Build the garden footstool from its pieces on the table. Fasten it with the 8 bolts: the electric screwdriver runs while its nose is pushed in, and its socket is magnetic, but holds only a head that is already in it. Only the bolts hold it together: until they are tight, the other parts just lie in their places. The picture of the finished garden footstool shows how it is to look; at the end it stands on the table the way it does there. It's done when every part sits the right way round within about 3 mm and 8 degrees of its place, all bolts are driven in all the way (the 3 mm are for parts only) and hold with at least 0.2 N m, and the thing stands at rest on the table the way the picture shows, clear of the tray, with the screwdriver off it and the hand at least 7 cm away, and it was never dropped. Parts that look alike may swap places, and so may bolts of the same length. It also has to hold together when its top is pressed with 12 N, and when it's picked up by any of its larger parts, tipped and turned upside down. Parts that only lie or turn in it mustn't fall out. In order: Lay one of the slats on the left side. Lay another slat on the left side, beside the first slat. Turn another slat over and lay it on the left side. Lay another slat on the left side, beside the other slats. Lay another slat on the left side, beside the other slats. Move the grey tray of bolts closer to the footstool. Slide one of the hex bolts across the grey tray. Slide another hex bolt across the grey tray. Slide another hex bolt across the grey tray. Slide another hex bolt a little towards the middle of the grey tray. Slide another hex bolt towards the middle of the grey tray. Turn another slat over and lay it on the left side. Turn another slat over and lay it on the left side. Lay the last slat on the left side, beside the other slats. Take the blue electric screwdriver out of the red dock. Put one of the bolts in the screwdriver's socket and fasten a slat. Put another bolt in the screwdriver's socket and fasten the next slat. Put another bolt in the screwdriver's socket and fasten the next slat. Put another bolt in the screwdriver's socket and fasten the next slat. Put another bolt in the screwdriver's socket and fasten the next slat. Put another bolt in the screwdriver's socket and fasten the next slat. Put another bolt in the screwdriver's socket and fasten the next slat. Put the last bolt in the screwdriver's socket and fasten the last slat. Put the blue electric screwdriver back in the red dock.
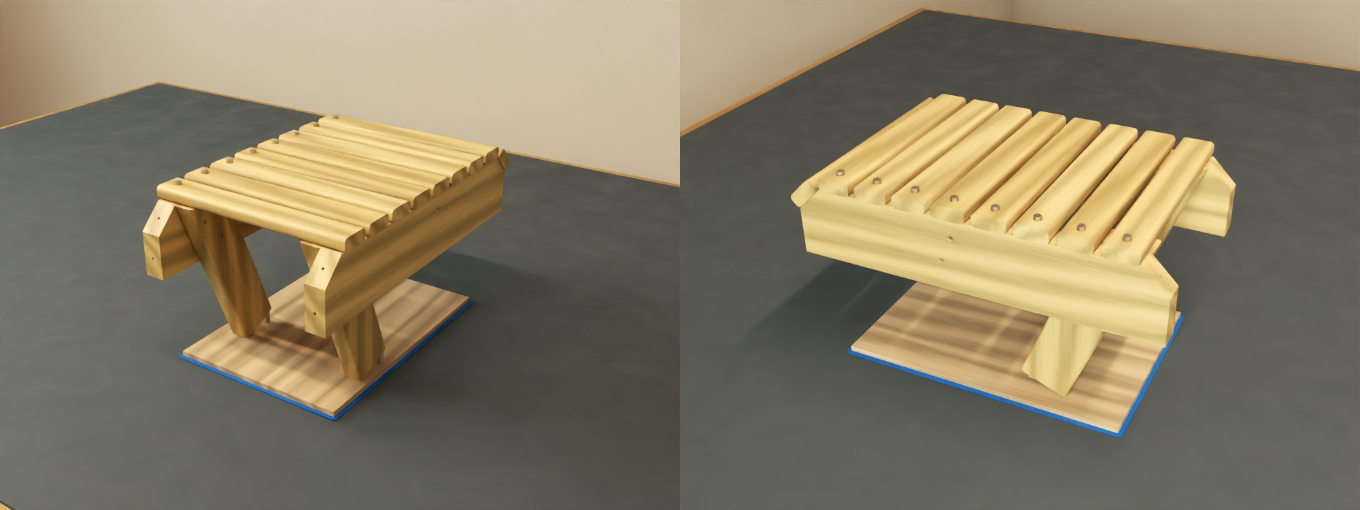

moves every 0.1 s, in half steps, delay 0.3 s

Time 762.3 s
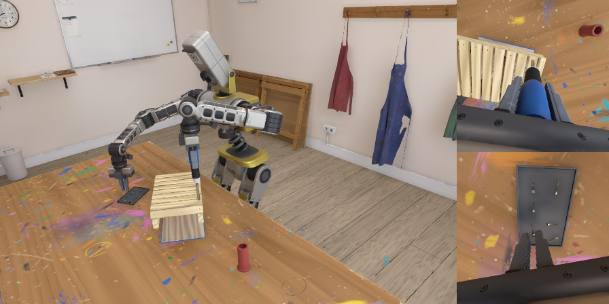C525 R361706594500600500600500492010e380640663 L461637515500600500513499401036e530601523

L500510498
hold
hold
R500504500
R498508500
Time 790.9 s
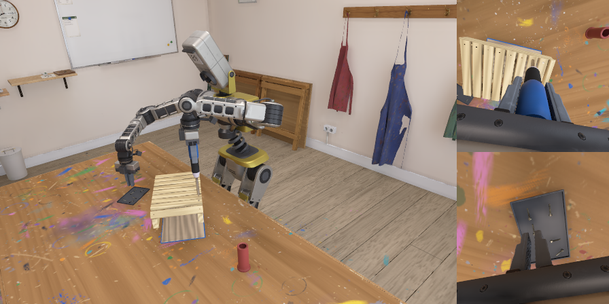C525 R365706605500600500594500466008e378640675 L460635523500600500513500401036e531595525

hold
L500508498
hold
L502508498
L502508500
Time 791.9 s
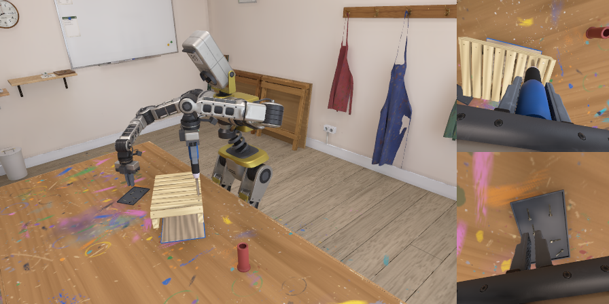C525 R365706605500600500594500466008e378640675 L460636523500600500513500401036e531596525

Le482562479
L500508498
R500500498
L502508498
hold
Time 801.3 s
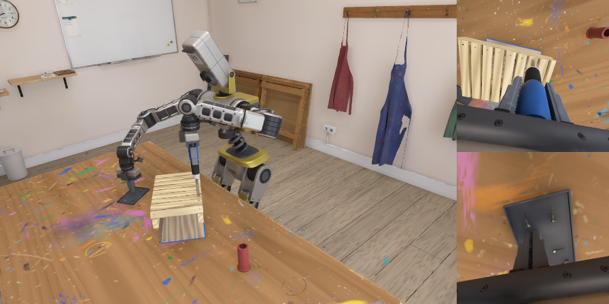C525 R366714604501600497594498466003e379643675 L460637523500600500513500401036e529604522

R536470475443476490500 L442442554e448426528
R538474473441476492500 L432464563e438440528
R538474473441476494500 L428478565
R538476473442480496500 L427488567
R536478473440482496500 L423494570
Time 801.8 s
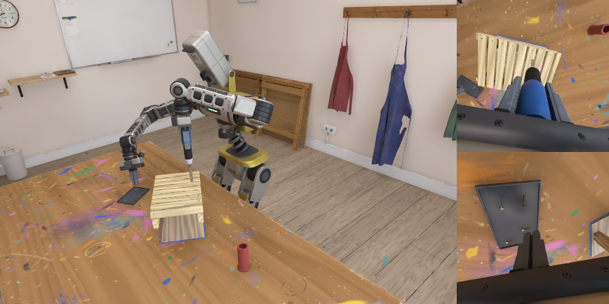C525 R374702599515589456597479492003e381644693 L452622531500600500513500401036e520591526

R536480473438484498500 L423500570e424478535
R536480473438486502500 L425504571
R538480473440488504500 L427506569
R536482473442490504500 L425508569
R530486474450494504500 L425514567
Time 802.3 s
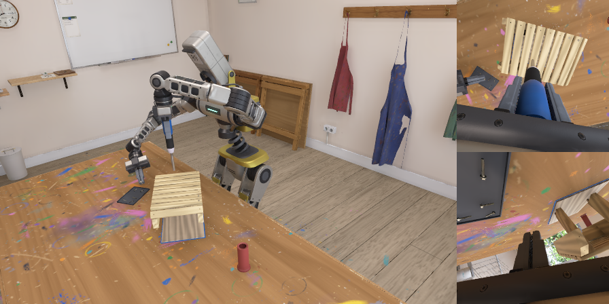C525 R384696592530553421595480522003e387653703 L432620549501600500513500401036e500582533

R526488474458498505500 L427524567
R520492477472500504500 L430530565
R515498479486500501500 L432536563
R507500487 L438546557
L449560548
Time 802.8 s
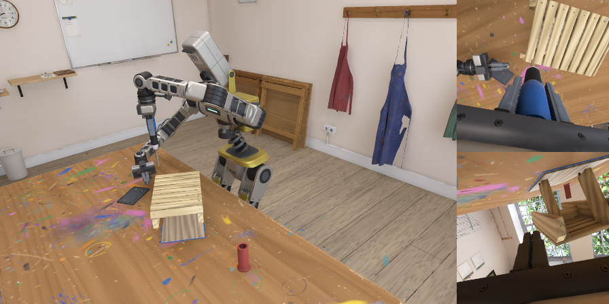C525 R393691584535512407594497534003e401672702 L412623567501600500513500401036e479582546

L466564532
L481558517
R500500498 L490544507
L498528504
L502514500
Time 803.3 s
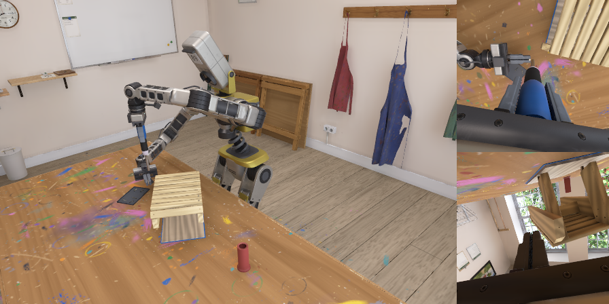C525 R395691582534506406594499534003e403676699 L398637581501600500513500401036e465589557

L502504498
hold
L500498500
hold
hold
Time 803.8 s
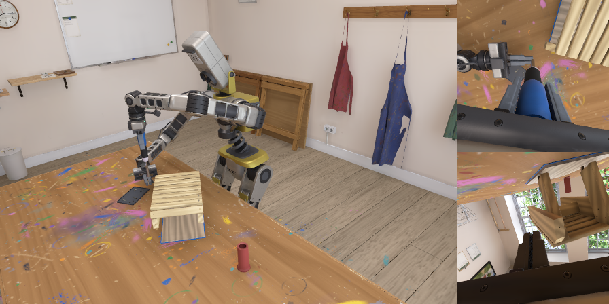C525 R395691581535506406594499535003e403676699 L397645582500600500513500401036e463592556

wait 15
L500500500
L496502500
L494508500
L492514501
L492518501
L494514500
R500498500 L498510500
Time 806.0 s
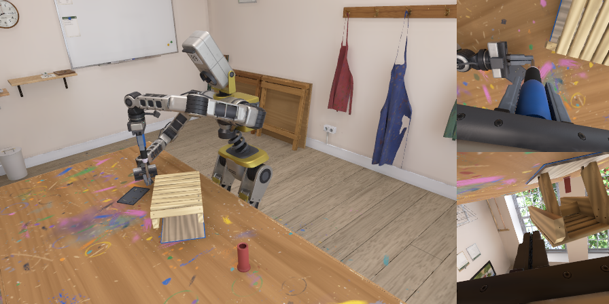C525 R395691581534506406594499535003e403676699 L396646582500600500513500401036e463593556

L500508500
L502508500
L502510500e500498500
L500512500
L500510500
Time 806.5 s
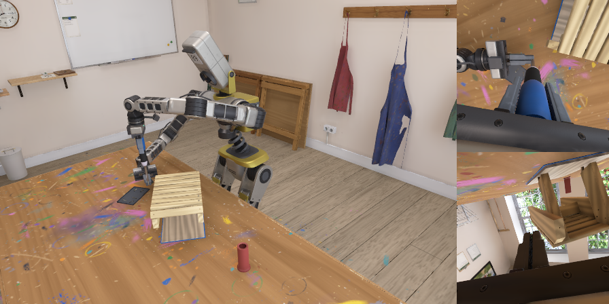C525 R395692582534507406594499534003e403676699 L395650582500600500513500401036e462595557

L500510500
L502508500
L504506500
L504508502
L502504504
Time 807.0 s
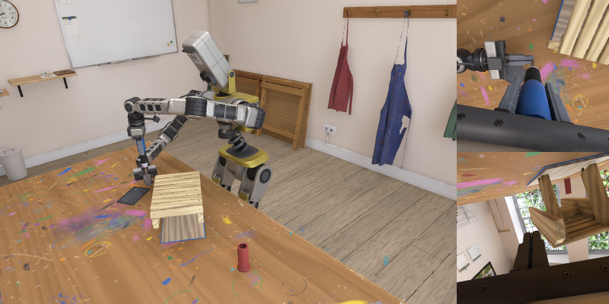C525 R395692582534507406594499534003e403676699 L395651582500600500513500401036e462595557

R500496500
L500504504
L498506502
L498504500
L500500498
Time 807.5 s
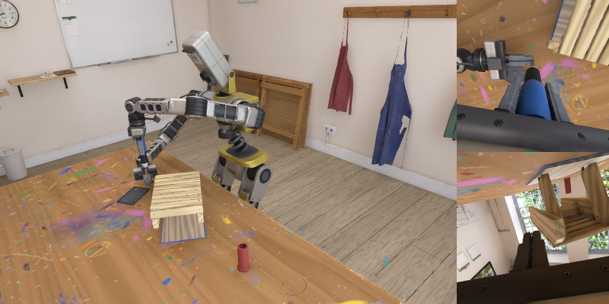C525 R395692582534507406594499534003e403676699 L395651582500600500513500401036e462595556

R502496500498498500500 L500498500
L500498500
L500498500
L500500500
hold
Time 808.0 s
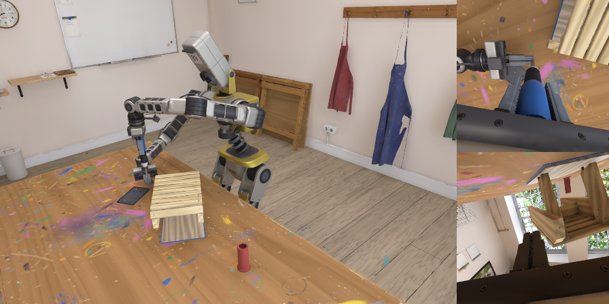C525 R395691581535507406594500535003e403676699 L395651582501600500513500401036e462595557

hold
hold
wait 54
R500498500500500500507
hold
hold
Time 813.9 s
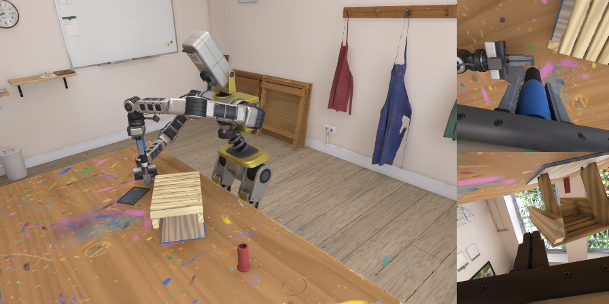C525 R395691581535506407594500535003e403676699 L395651582501600500513500401036e462595557

hold
R498498502 L502498500
R495498510502500500500 L500488502
R488500523506500500500 L502474502
R478506536524502498500 L504448500
R471510544546504497500 L510424495
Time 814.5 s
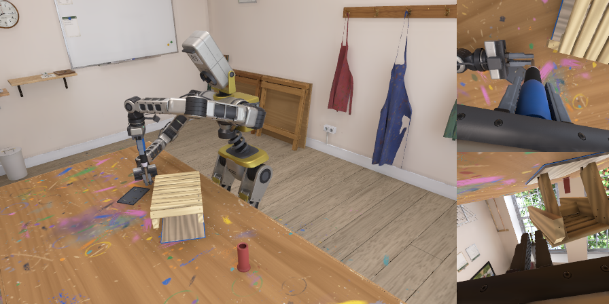C525 R395691582535507407594500535009e403676699 L395651582500600500513500401036e462595556

R465512547560506496500 L521408482
R463514545566510495500 L534406472
R461514543568514495500 L549416458
R461514541570518497500 L561430452
R461514539570520499500 L570442447
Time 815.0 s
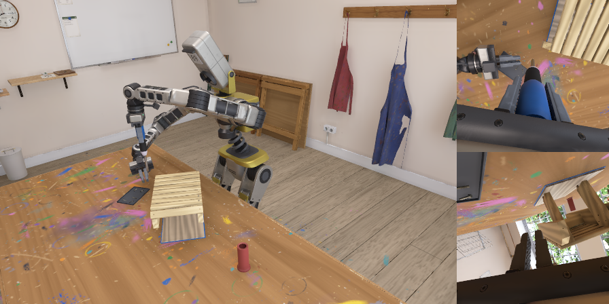C525 R388693592532538413595486529009e393661706 L398634580500600500513500401036e464588557

R461514539568524503500 L576452444
R461514539567526505500 L578462440e577480452
R463514539567528509500 L580470438
R465516539563528512500 L582480436
R468520534557526512500 L582488436
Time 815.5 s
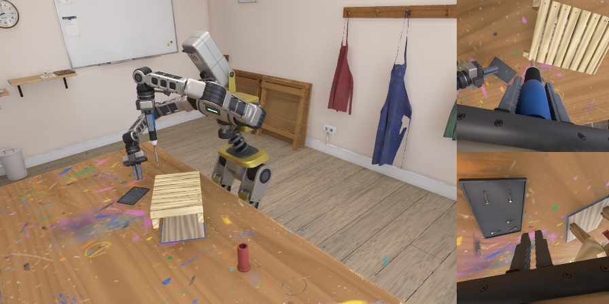C525 R377697603519583448597477499009e383642702 L415618566500600500513500401036e480580547

R474524528547522513500 L582494434
R479528522537518511500 L584500434
R489528515523510506500 L584508434
R496522506510504503500 L580516436e585518476
R502514502 L574526443e583514486
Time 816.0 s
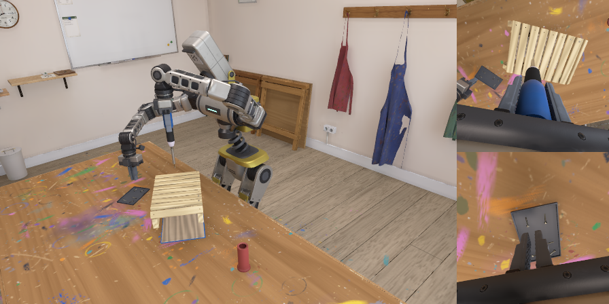C525 R368702612502600493595496468009e378638688 L437614549500600500513500401036e502580534

R502506500 L567536451
L548546467
L527550480
L511538491
L504524496
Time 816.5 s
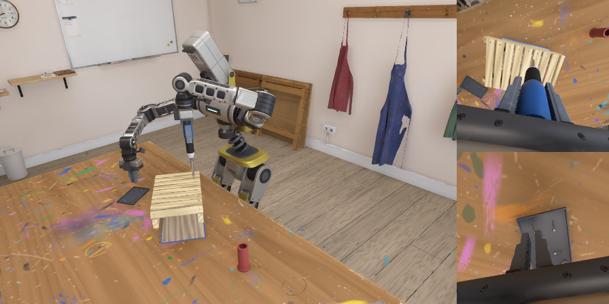C525 R368706613500600500594500465009e378639683 L457621533500600500513500401036e524587528

L500510500
L500502500
hold
hold
hold
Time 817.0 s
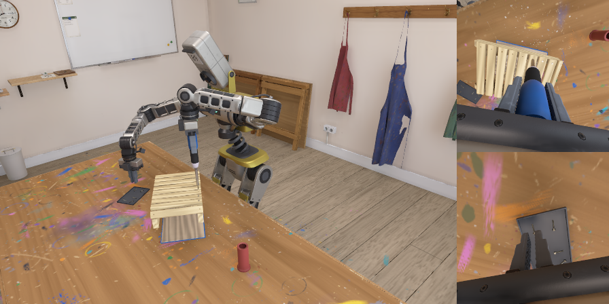C525 R368706613500600500594500465009e378639683 L459629532500600500513500401036e529592526

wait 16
L500500500
L500504500
L500508500
L500508500
L500508500
hold
L500502498
L498502498
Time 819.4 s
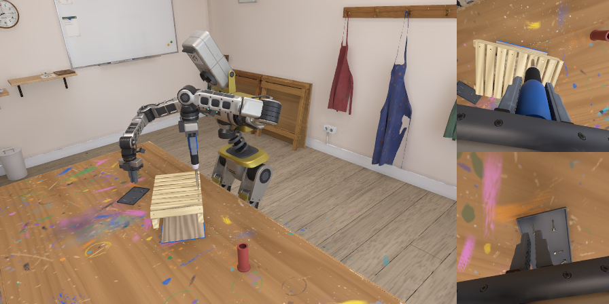C525 R368706613500600500594500465009e378639683 L459631531500600500513500401036e529593525

L498504500
L500506500
L500508500
hold
hold
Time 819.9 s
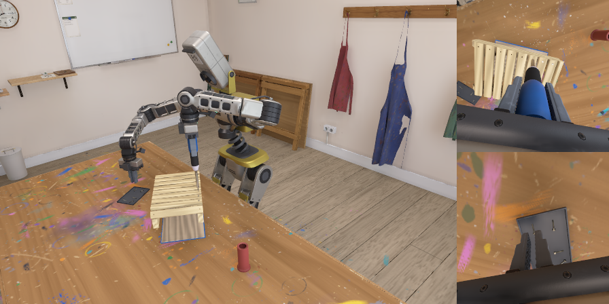C525 R368706613500600500594500465009e378639683 L459632531500600500513500401036e529593525

hold
hold
hold
hold
L500494500
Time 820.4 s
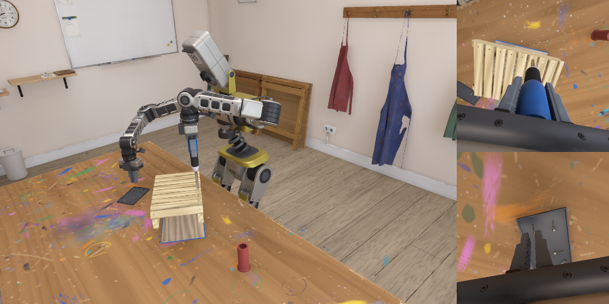C525 R368706613500600500594500465009e378639683 L459633531500600500513500401036e529594525

L500490500e500490504
L500484500
L500482500
L500484500
L500488500
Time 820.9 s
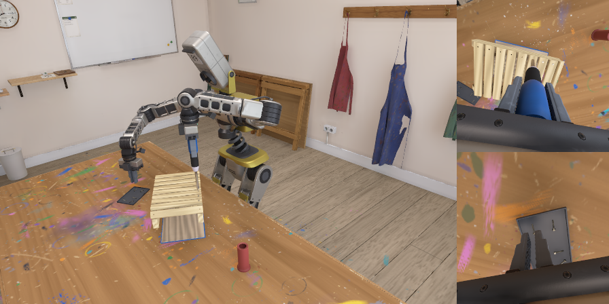C525 R368706613500600500594500465009e378639683 L459633531500600500513500401036e529593525

hold
L500496502
hold
hold
hold
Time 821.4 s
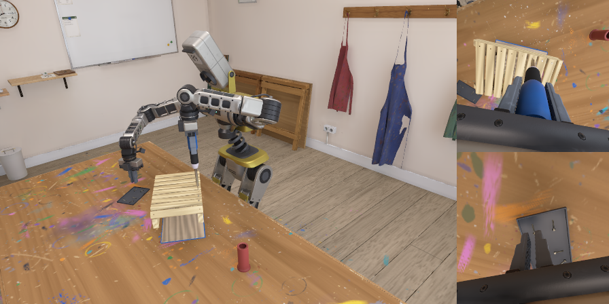C525 R368706613500600500594500465009e378639683 L459630531500600500513500401036e529592526

hold
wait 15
L500500500
L500502500
L500506500
L500506500
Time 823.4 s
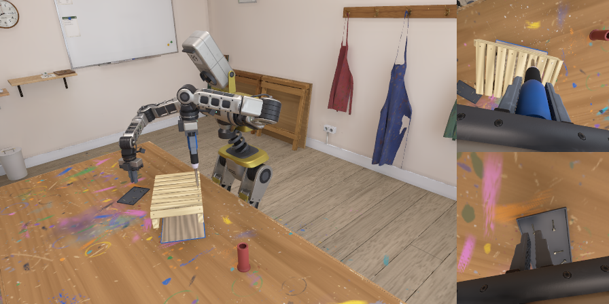C525 R368706613500600500594500465009e378639683 L459630531500600500513500401036e529592526

L500506500
hold
L502502500
L502502500
L500504500
